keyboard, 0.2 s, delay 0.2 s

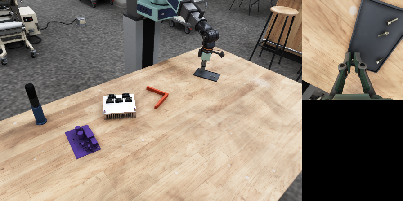R 357 702 1265, 0 99 13, -17 13 -98, 8. Base. Camera 723, 3 61 79, 100 -4 0

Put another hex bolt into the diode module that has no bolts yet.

> a1 r19 x8
